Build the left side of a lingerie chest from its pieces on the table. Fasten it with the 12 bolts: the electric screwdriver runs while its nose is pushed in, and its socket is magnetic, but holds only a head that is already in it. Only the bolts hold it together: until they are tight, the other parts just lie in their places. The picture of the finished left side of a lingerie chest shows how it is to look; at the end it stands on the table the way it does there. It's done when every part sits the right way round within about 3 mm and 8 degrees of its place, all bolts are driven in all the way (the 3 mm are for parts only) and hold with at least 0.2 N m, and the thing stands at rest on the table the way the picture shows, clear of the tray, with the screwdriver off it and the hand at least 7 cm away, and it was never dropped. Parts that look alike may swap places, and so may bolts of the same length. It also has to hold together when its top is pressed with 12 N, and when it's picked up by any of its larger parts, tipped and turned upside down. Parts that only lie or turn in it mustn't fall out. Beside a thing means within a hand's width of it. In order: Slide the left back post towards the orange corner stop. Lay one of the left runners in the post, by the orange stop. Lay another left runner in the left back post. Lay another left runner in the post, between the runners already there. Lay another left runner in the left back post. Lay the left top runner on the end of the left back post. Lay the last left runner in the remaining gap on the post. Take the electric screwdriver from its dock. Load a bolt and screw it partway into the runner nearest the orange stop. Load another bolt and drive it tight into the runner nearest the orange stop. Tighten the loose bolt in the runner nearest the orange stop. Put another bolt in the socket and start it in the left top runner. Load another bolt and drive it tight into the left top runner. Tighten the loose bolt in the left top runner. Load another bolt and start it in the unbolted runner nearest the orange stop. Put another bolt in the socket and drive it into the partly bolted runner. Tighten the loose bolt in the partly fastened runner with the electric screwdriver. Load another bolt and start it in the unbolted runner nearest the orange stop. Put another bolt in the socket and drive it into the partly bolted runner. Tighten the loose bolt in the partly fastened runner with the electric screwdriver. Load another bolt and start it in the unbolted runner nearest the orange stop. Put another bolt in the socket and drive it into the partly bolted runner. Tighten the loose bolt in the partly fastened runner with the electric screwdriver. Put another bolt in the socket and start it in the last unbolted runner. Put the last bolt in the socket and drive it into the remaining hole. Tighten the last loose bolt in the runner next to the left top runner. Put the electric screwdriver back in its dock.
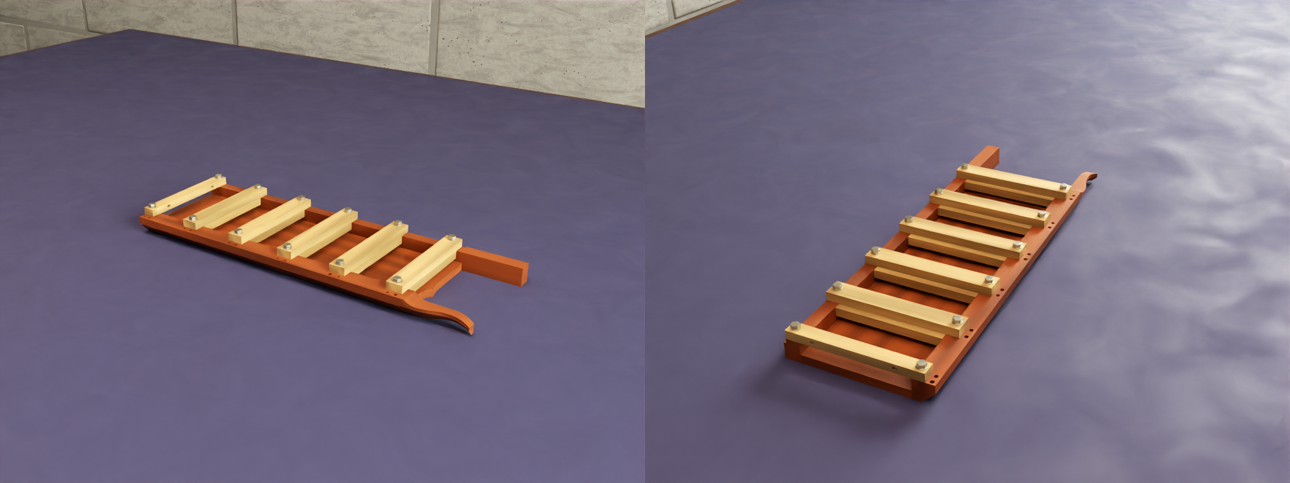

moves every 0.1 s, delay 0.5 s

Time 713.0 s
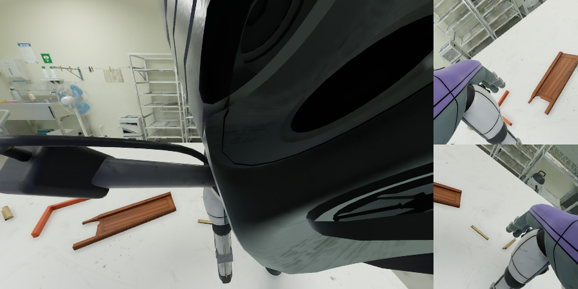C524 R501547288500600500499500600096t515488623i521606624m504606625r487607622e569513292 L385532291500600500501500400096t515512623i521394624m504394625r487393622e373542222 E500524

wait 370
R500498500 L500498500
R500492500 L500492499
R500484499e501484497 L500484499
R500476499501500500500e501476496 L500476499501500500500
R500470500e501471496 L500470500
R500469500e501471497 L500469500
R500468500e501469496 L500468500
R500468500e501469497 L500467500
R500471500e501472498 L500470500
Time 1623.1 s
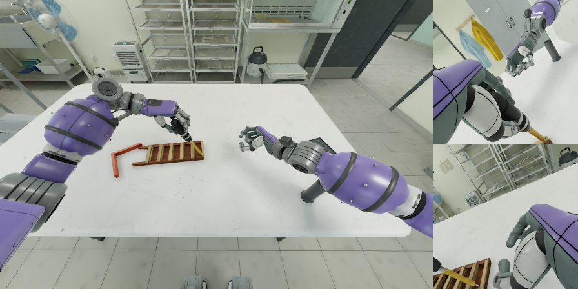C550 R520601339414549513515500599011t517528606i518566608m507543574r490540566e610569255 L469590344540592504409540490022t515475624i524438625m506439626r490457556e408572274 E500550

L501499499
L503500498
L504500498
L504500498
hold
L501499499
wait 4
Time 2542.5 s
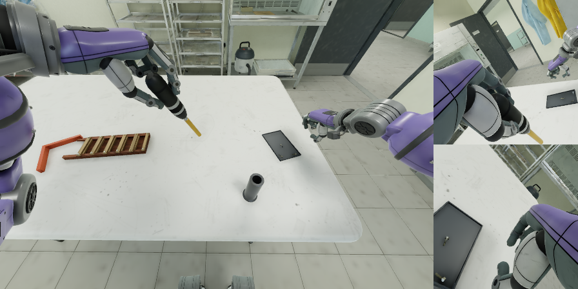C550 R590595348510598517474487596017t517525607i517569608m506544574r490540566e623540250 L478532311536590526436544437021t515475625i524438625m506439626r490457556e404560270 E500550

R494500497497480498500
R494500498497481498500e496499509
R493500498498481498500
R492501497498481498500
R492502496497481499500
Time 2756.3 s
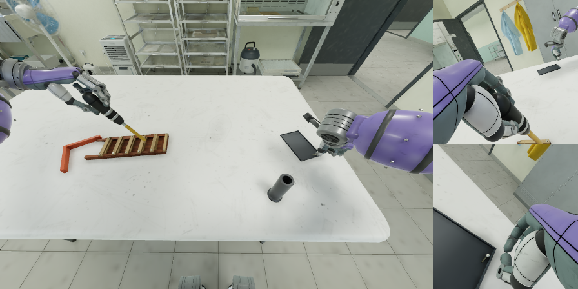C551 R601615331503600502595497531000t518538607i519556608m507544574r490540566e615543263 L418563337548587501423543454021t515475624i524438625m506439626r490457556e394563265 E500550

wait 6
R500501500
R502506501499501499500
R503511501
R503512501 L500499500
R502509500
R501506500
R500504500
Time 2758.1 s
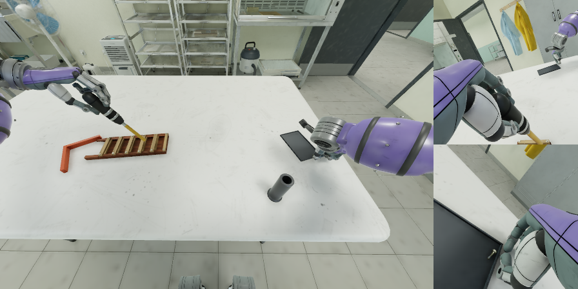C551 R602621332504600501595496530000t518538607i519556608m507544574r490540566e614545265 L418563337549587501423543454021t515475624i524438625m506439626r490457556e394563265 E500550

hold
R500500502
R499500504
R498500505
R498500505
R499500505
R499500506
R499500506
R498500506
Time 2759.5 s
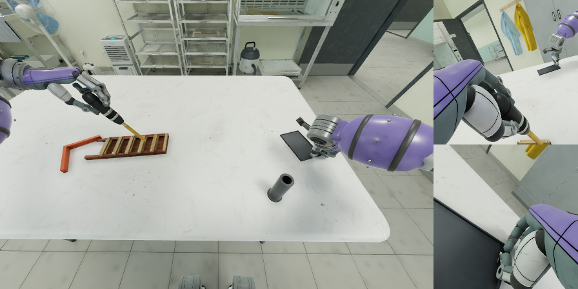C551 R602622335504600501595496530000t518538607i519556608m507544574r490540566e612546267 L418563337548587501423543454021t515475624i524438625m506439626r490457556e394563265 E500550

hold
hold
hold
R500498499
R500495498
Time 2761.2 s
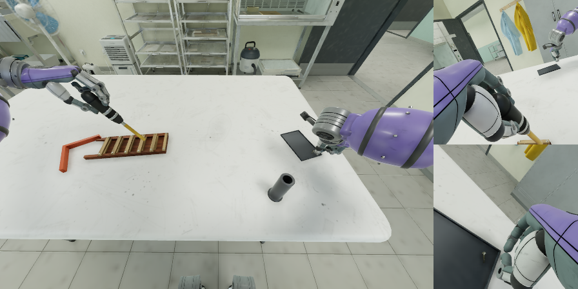C551 R604608330504600501596496529000t518538607i519556608m507544574r490540566e617536262 L421557337549587500422543455021t515475624i524438625m506439626r490457556e396557266 E500550

Li498510497
hold
hold
hold
hold
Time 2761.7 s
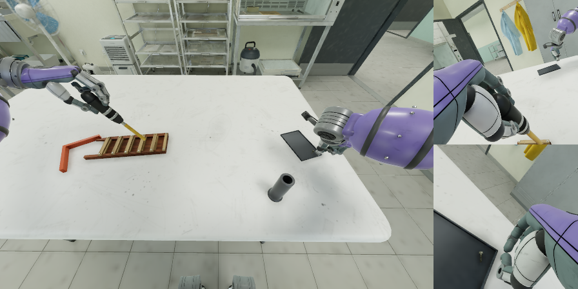C551 R604608330504600501596496529000t518538607i519556608m507544574r490540566e617536262 L421557337549587500422543455022t515475624i524438625m506439626r490457556e396557266 E500550

hold
hold
hold
hold
hold
hold
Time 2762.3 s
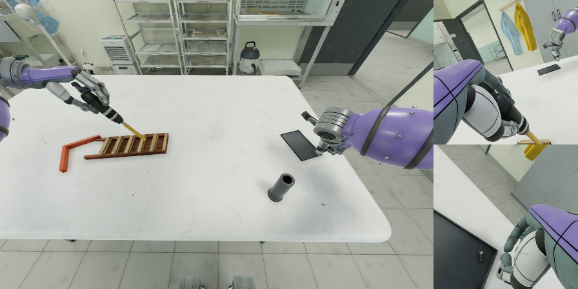C551 R604608330504600501596496529000t518538607i519556608m507544574r490540566e617536262 L421557337549587500422543455022t515475624i524438625m506439626r490457556e396557266 E500550

hold
hold
hold
hold
hold
Lt503478494i498510496
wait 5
Lt501477494
hold
hold
hold
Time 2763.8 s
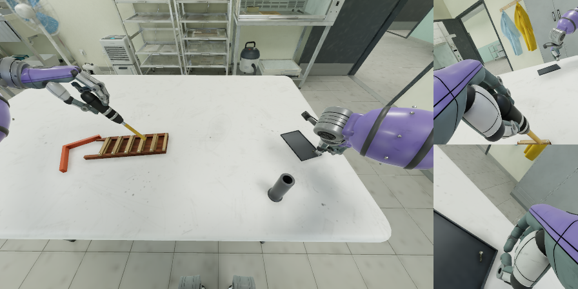C551 R604608330504600501596496529000t518538607i519556608m507544574r490540566e617536262 L421557337549587500422543455022t516476625i524438625m506439625r490457556e396557266 E500550

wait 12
Lt501477493
hold
hold
hold
hold
hold
hold
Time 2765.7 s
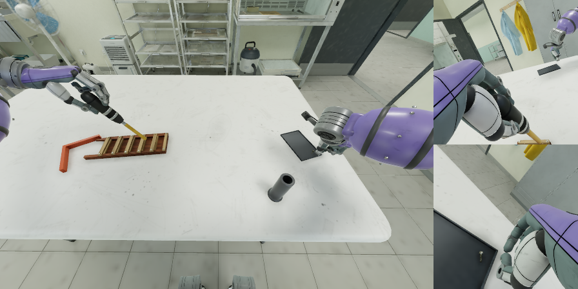C551 R604608330504600501596496529000t518538607i519556608m507544574r490540566e617536262 L421557337549587500422543455022t515475625i524438625m506439626r490457556e396557266 E500550

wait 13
Li498509497
hold
hold
hold
hold
hold
hold
hold
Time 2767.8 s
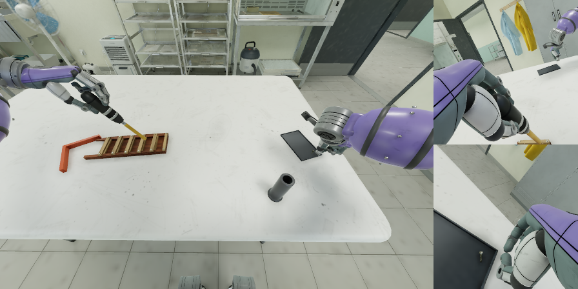C551 R604608330504600501596496529000t518538607i519556608m507544574r490540566e617536262 L421557337549587500422543455022t515475625i523438625m506439626r490457556e396557266 E500550

hold
hold
hold
hold
hold
hold
hold
Lt501478493
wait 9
R499500500500501500500t500497500i499503500 L502498499
R498500502500504500500t500494500i499506500 L512495498500499500500
R497500504500508501500 L524490497t500478493
R496499506500512501500 L535485496501498501500
R496499506500516500500 L542480495502498501500i499509497
R495498507500518500500 L548478494503497501500t502478494
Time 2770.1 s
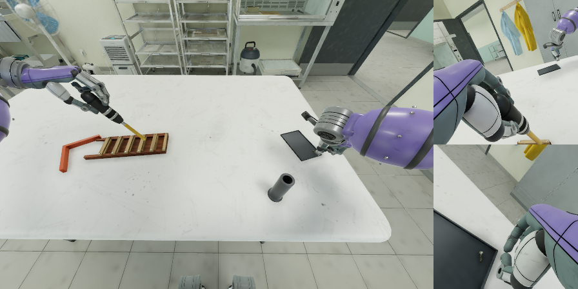C551 R604608330504600501596496529000t518538607i519557608m507544574r490540566e617536263 L421557337549587500422543455022t515475624i523438625m506439626r490457556e396557266 E500550

R496498506500518500500 L550477494503497501500
R496499506500517500500 L551479493502497501500
R496501505500516500500 L553479492503497501500
R496503504500514500500 L553479491503496501500
R498503503500512499500e489501511 L553477490503496502500
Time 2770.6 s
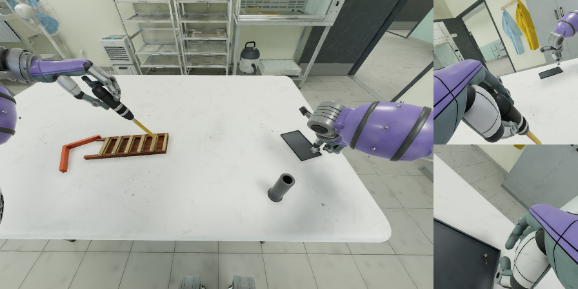C551 R602608332503600500599497513006t518532607i518562608m507544574r490540566e613538267 L434551335547588502423543453022t514475624i523438625m506439626r490457556e397560265 E500550

R499506502500508500500 L551477492503497502500
R500508502500505500500 L550477494503497501500
R499508500 L548479495502497501500
L545480495502497501500
R500500500 L540481496502498501500
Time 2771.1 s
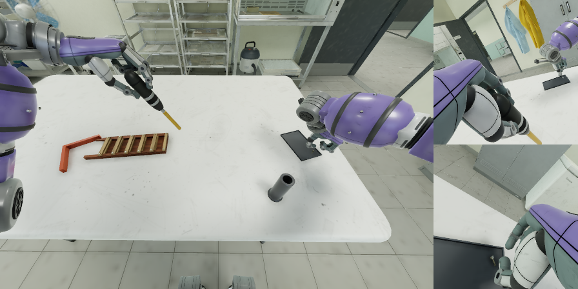C551 R600608335503600499598497481006t518532607i518562608m507544574r490540566e605540276 L463540331543590510424542450022t514475624i524438625m506439626r490457556e402560271 E500550

L534483497502498500500t503478494
L526487497
L519491497501499500500
L510495499
hold
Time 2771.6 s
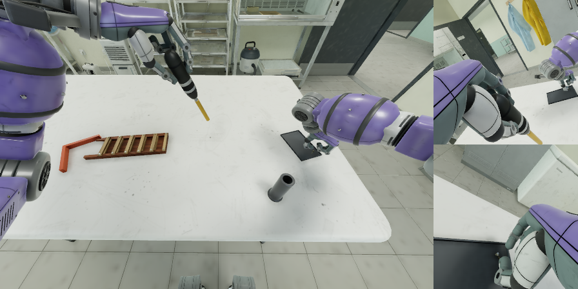C551 R600611336503600499597497475006t518532607i518562608m507544574r490540566e603541278 L488529328540590516426542448022t514475624i524438625m506439626r490457556e413553284 E500550

L499499500
hold
hold
hold
hold
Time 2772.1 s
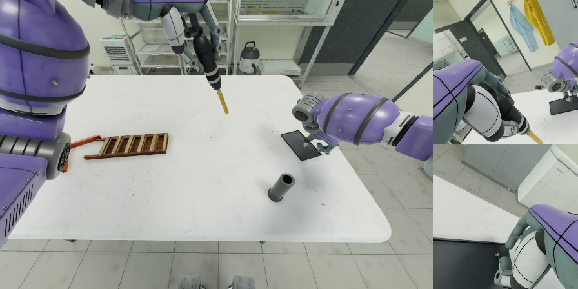C551 R600611336503600499597497475006t518532607i518562608m507544574r490540566e603541278 L499524327539590518426542447022t515475624i524438625m506439626r490457556e419549289 E500550

Lm500511495
hold
hold
hold
hold
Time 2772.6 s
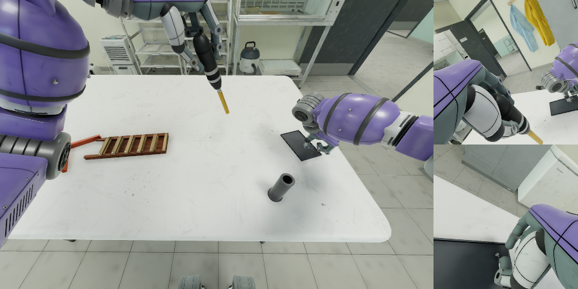C551 R600611336503600499597497475006t518532607i518562608m507544574r490540566e603541278 L498524327539590518426542447022t515475624i524438625m506439626r490457556e419549289 E500550

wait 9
R500500500500501500500t500499500
R500503500500506500500 L498505495
R499506500500513500500 L495512490
R498508500500517499500 L492516486
R498510499500517499500 L491516485
R498509499500512500500 L492514486
R499507500 L494511488
R500506500 L496507492
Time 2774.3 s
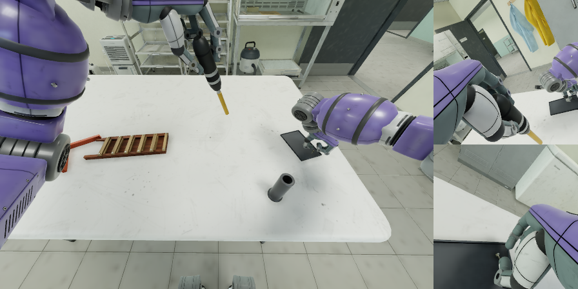C551 R600612336503600499594497467007t518531607i518562608m507544574r490540566e601543279 L497526325539590518426542447022t515475624i524438625m506439626r490457556e417551288 E500550

R500506500
R500505501
R500505501
R500506500500500500500
hold
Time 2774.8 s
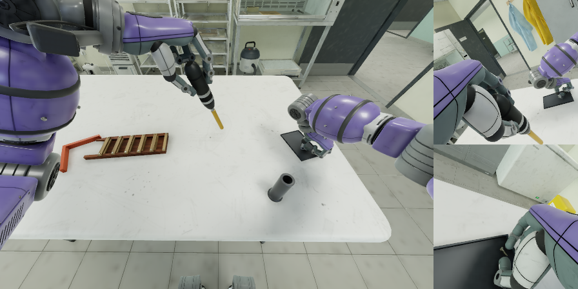C551 R599616336503600498587497451007t518531607i518562608m507544574r490540566e597546282 L494533319539590518427543447022t515475624i524438625m506439626r490457556e412557281 E500550

hold
hold
hold
hold
hold
hold
